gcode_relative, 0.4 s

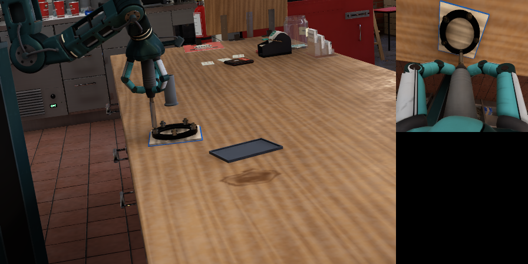R 319 158 892, -3 7 -100, 10 -99 -7, 25, tips 0 -23 136, 17 10 136, -17 10 136. Base. Camera 995 -1219 1194, -36 89 -27, 93 35 -11

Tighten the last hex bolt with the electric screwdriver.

G91 G1 X-4.5 Y6.2 Z-2.8 A-2.9 B-2.3 C0.1 S10.1
